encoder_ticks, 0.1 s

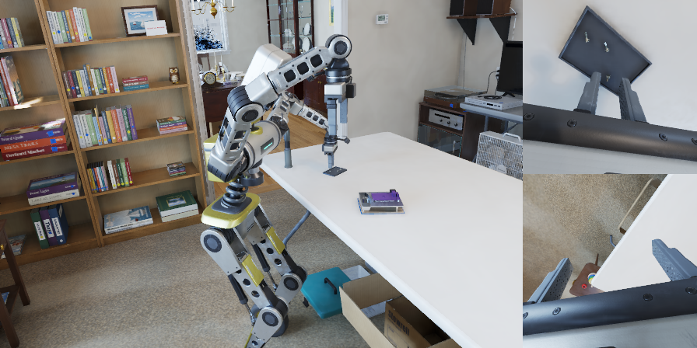R joints 149 24 -126 55 -43 115 -155, 442 -232 1277, 0 1 -100, 0 100 1, 110. L joints 49 111 -90 84 -69 55 -31, 173 654 805, 0 0 -100, 4 -100 0, 26. Torso joints 365. Base. Camera 718 -1309 1580, -41 83 -37, 91 41 -8
3741,2316,610,2676,1562,3356,279,110,2609,3308,1026,3006,1261,2670,1698,26,365,0,0,2048

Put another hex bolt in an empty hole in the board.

3741,2316,610,2676,1562,3356,279,110,2605,3299,1017,3000,1265,2657,1719,12,365,0,0,2048
